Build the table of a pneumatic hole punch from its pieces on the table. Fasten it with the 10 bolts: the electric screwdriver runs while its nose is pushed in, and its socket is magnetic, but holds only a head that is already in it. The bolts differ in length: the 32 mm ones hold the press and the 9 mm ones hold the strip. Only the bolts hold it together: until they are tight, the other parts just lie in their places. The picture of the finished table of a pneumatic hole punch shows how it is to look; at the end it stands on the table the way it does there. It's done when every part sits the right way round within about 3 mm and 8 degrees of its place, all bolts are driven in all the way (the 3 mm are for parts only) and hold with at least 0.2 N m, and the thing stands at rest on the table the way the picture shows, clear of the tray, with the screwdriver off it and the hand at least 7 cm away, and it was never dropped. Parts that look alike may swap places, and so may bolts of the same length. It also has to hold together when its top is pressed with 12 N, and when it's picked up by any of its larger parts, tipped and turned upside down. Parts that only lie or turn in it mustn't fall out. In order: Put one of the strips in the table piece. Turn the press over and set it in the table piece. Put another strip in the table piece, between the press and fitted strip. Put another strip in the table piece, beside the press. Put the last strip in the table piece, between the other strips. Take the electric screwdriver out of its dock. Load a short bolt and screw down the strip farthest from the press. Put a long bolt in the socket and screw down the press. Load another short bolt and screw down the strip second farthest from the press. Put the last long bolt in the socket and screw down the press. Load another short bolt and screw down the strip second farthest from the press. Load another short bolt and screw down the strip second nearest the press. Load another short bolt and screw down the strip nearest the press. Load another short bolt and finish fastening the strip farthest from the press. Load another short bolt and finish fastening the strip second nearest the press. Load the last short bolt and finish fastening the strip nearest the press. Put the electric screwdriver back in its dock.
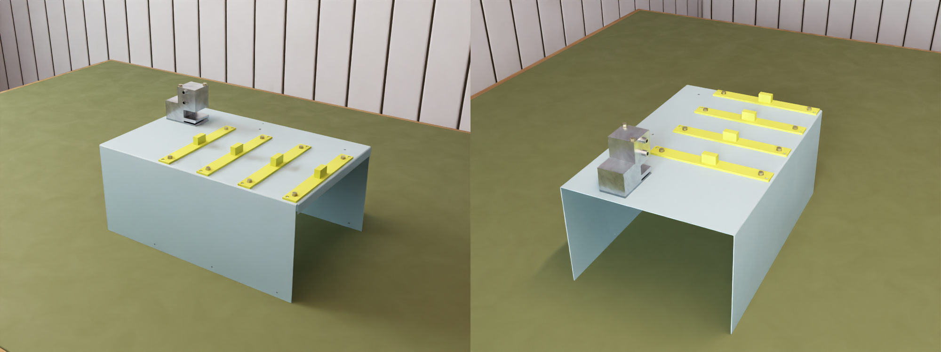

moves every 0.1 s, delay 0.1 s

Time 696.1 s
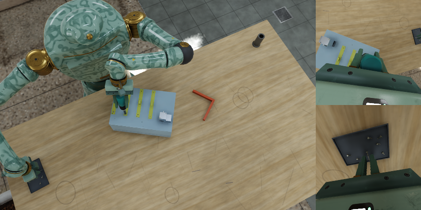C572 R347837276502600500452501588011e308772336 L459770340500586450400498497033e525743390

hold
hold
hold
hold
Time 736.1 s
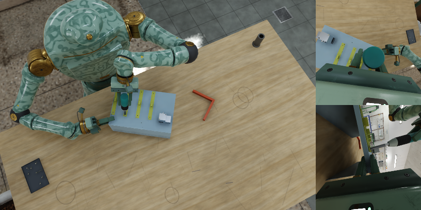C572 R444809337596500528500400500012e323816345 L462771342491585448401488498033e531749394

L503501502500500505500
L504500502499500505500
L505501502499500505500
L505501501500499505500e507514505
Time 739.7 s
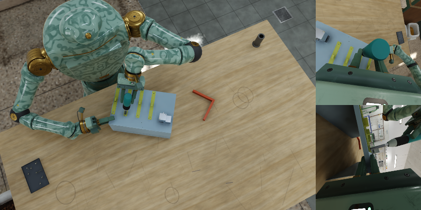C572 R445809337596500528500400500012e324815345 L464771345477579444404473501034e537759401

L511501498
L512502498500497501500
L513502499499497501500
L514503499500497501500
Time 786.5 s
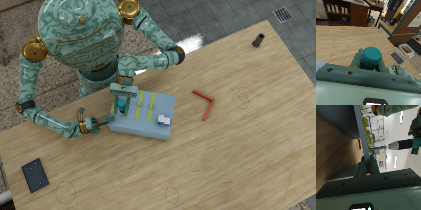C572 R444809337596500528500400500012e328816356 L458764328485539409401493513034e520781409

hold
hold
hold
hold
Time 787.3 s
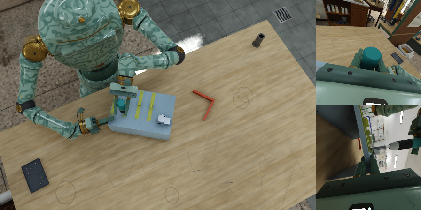C572 R444809337596500528500400500012e328816356 L458764328485538409401493513034e520781409

hold
hold
hold
hold
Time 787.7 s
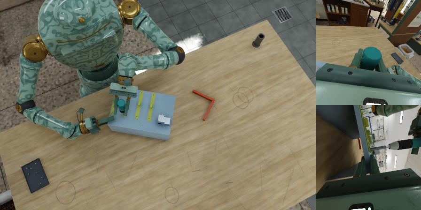C572 R444809337596500528500400500012e328816356 L458764328485539409401493513034e520781409

hold
hold
hold
hold
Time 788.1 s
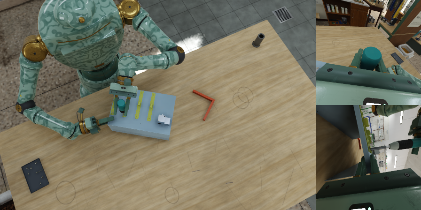C572 R444809337596500528500400500012e328816356 L458764328485538409401493513034e520781409

hold
hold
hold
hold
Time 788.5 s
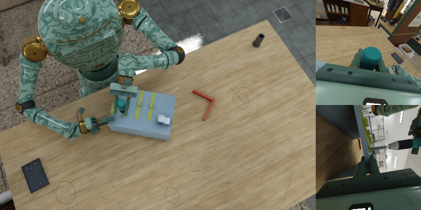C572 R444809337596500528500400500012e328816356 L458764328485538409401493513034e520781409

hold
hold
hold
hold
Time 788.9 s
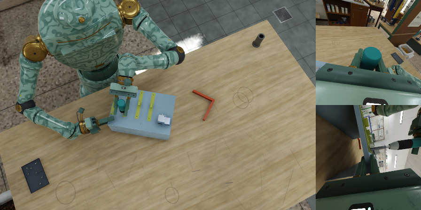C572 R444809337596500528500400500012e328816356 L458764328485539409401493513034e520781409

hold
hold
hold
hold
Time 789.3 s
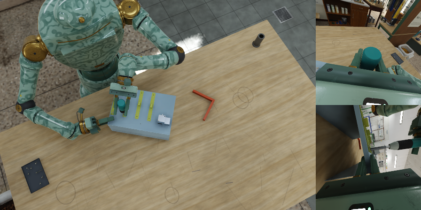C572 R444809337596500528500400500012e328816356 L458764328485538409401493513033e520781409

hold
hold
hold
hold
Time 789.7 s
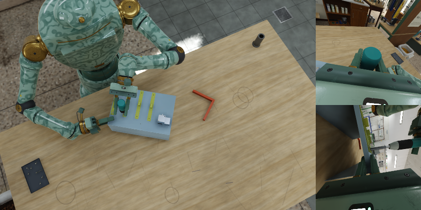C572 R444809337596500528500400500012e328816356 L458764328485539409401493513034e520781409

hold
hold
hold
hold
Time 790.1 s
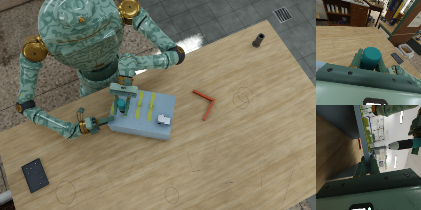C572 R444809337596500528500400500012e328816356 L458764328485538409401493513034e520781409

hold
hold
hold
hold
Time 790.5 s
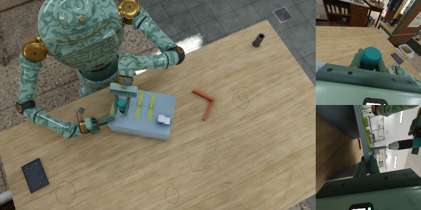C572 R444809337596500528500400500012e328816356 L458764328485538409401493513034e520781409

hold
R501501501
R501502501
hold
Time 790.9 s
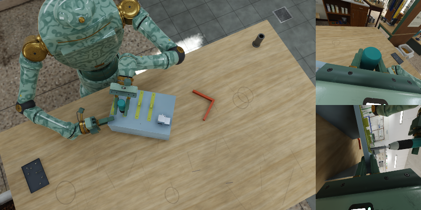C572 R444809337596500528500400500012e328816356 L458764328485538409401493513034e520781409

hold
hold
hold
hold
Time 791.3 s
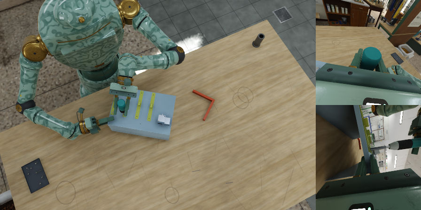C572 R444809337596500528500400500012e328817356 L458764328485538409401493513034e520781409

hold
hold
hold
hold
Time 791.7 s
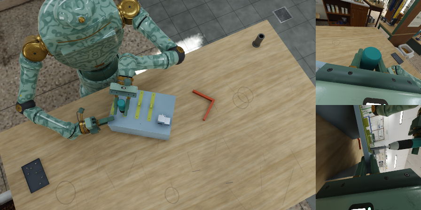C572 R444809337596500528500400500012e328817356 L458764328485538409401493513034e520781409

hold
hold
hold
hold
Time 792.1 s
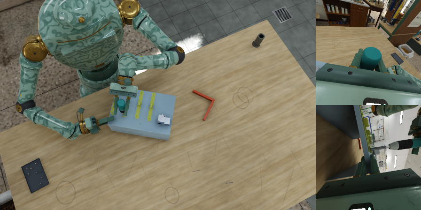C572 R444809337596500528500400500012e328817356 L458764328485538409401493513034e520781409

R501503501
hold
hold
hold
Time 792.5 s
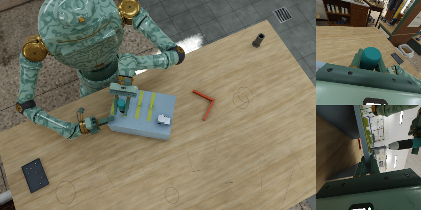C572 R444809337596500528500400500012e328817356 L458764328485538409401493513034e520781409

hold
hold
hold
hold
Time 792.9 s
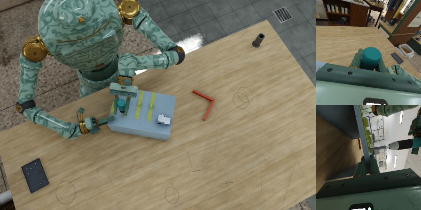C572 R444809337596500528500400500012e328817356 L458764328485538409401493513033e520781409

hold
hold
hold
hold
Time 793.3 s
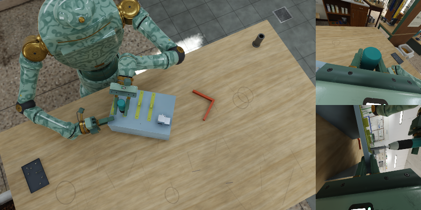C572 R444809337596500528500400500012e328817356 L458764328485539409401493513034e520781409

hold
hold
R501504501
hold
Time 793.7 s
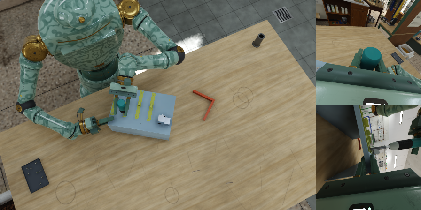C572 R444809337596500528500400500012e328817356 L458764328485538409401493513034e520781409

hold
hold
hold
hold
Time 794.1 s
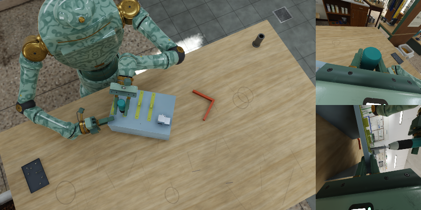C572 R444809337596500528500400500012e328817356 L458764328485538409401493513033e520781409

hold
hold
hold
hold
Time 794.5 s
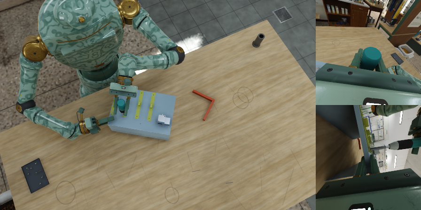C572 R444809337596500528500400500012e328817356 L458764328485538409401493513034e520781409

hold
hold
L500501500
hold
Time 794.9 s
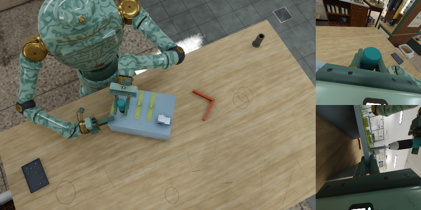C572 R444809337596500528500400500012e328817356 L458764328485538409401493513033e520781409

hold
R501505501 L500500499
hold
hold
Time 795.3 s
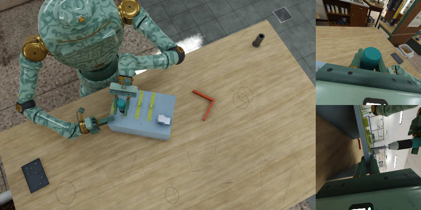C572 R444809337596500528499400500012e328817356 L458764328485538409401493513034e520781409

hold
hold
hold
hold
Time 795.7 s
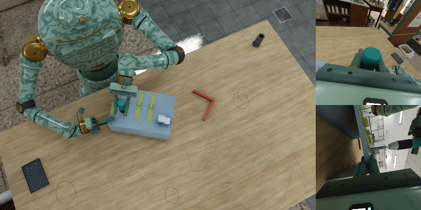C572 R444809337596500528499400500012e328817356 L458764328485538409401493513034e520781409

hold
hold
hold
hold
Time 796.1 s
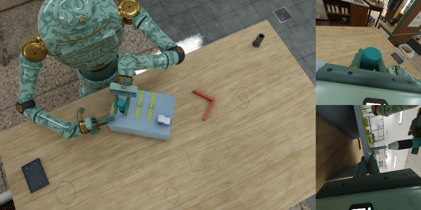C572 R444809337596500528499400500012e328817356 L458764328485538409401493513034e520781409

hold
hold
hold
hold
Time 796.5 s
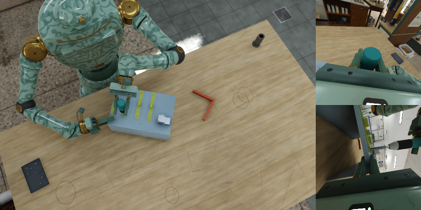C572 R444809337596500528499400500012e328817356 L458764328485538409401493513033e520781409

hold
L501500499
L502500500499500502500
L503500500
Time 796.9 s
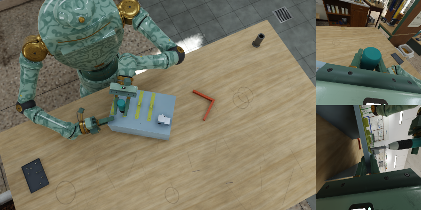C572 R444809337596500528499400500012e328817356 L459764328485538409401492513034e520781410

L503500501498500502500
L503499501498499502500
L502499501498499502500
hold
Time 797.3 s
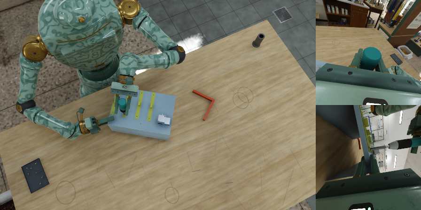C572 R444809337596500528499400500012e328817356 L459764329485536408401491513034e521782411

hold
hold
hold
hold
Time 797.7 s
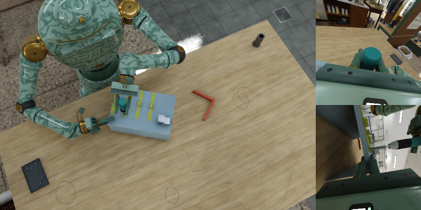C572 R444809337596500528499400500012e328817356 L459764329485536408401491513034e521782411

hold
hold
hold
hold
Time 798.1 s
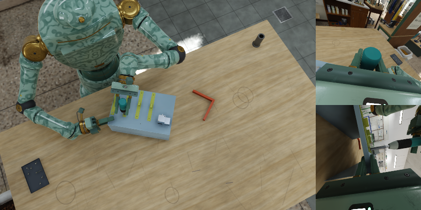C572 R444809337596500528499400500012e328817356 L459764329485536408401491513034e521782411

hold
hold
hold
L501500500
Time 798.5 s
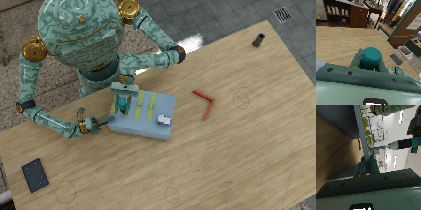C572 R444809337596500528499400500012e328817356 L459763329485536408401491513034e521782411

L502499501499500502500
L503498502497500502500
L503498502
L503498503498500502500
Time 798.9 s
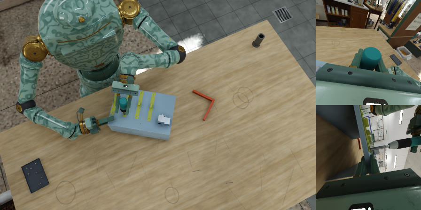C572 R444809337596499528499400500012e328817356 L460763330484535408401490513034e522783412

L503499503497500502500
L503499503
hold
L501499501499499501500
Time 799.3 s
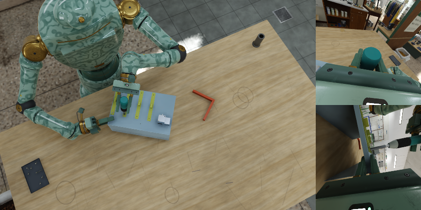C572 R444809337596499528499400500012e328817356 L461763331484532407402488513033e522784413

hold
L501499500499500501500
hold
hold
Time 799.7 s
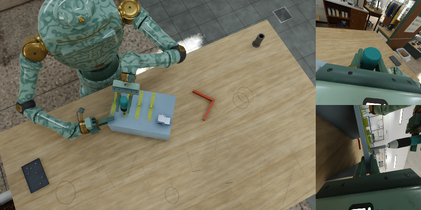C572 R444809337596499528499400500012e328817356 L461763331484532407401489513034e522784413

hold
hold
L501500501
hold
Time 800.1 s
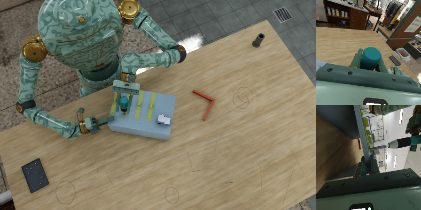C572 R444809337596499528499400500012e328817356 L461763331484532407401488513033e522784413

hold
hold
L501500500
L503501500499500502500
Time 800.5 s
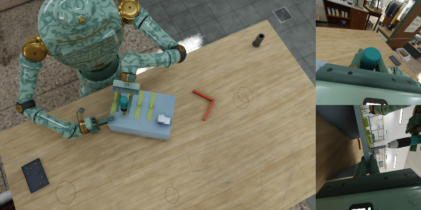C572 R444809337596499528499400500012e328817356 L461763331484532407401489513034e522784413

L504501499499500503500
L504501499499500503500
L505501499500500503500
L505501499500500504500
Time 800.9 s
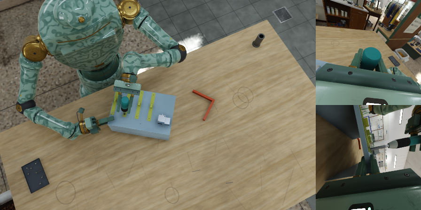C572 R444809337596499528499400500012e329817356 L462763330483532407402486513034e523785414

L505501499
hold
hold
L504500500499499502500
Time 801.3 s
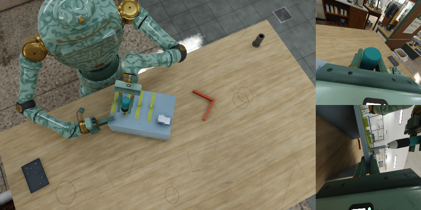C572 R444809337596499528499400500012e329817356 L462763330482532407402484513033e523785414

hold
hold
hold
L504501500
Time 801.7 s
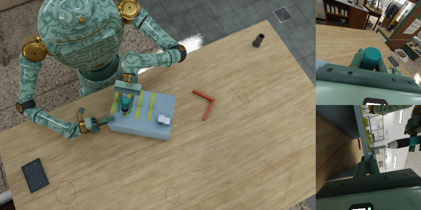C572 R444809337596499528499400500012e329817356 L462763330483532407402484512034e523785414

hold
hold
hold
hold
